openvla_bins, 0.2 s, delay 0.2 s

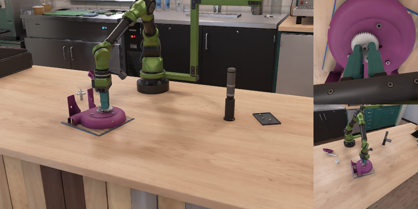R -215 2 1540, 2 94 35, -8 35 -93, 14. Camera 614, -2 -93 -36

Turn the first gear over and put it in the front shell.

128 129 128 128 128 128 32
